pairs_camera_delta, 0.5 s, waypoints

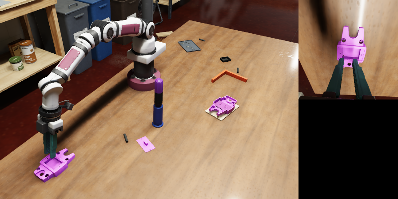R -340 181 918, -16 90 41, 81 36 -46, 20. Camera 1528, 0 -79 -61

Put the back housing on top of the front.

position x=+3 y=+20 z=+9
